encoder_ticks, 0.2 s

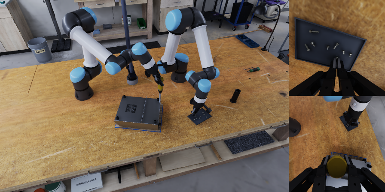R joints 42 7 106 138 74 -33, 371 132 263, 11 48 -87, 98 -20 1, 36. L joints -9 14 127 138 89 -156, 510 354 29, -5 -2 -100, 55 -83 -1, 2. Camera 1235 -184 999, -71 17 -69, 25 97 -2
2526,2128,3256,3617,2885,1671,36,1942,2202,3497,3622,3061,277,2

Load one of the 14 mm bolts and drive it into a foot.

2526,2124,3246,3597,2885,1671,26,1942,2203,3497,3623,3060,277,0
